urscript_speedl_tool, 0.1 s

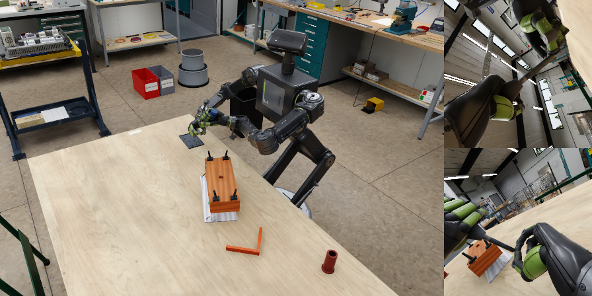R -92 977 1554, 44 26 -86, -85 -17 -49, 0, tips 18 41 106, 21 49 107, 7 45 63, -10 43 56, -22 42 51. L -92 862 1492, -80 -6 -60, 56 28 -78, 0, tips 16 -43 124, 17 -53 123, 6 -42 79, -10 -38 76, -23 -36 73. Base. Camera 1103, 1 56 83, 100 -2 0

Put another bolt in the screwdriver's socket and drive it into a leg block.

speedl(in_tool([-0.029, 0.001, -0.007, 0.00, 0.00, 0.00]), a=5) # right
rq_move(255) # right
set_thumb([-0.003, -0.010, 0.004]) # right
set_index([0.000, 0.000, 0.000]) # right
set_middle([0.000, 0.000, 0.000]) # right
set_ring([0.000, 0.000, 0.000]) # right
set_little([0.000, 0.000, 0.000]) # right
speedl(in_tool([0.000, 0.000, 0.000, 0.00, 0.00, 0.00]), a=5) # left
rq_move(255) # left
set_thumb([0.000, 0.000, 0.000]) # left
set_index([0.000, 0.000, 0.000]) # left
set_middle([0.000, 0.000, 0.000]) # left
set_ring([0.000, 0.000, 0.000]) # left
set_little([0.000, 0.000, 0.000]) # left
set_base([0.000, 0.000, 0.00])
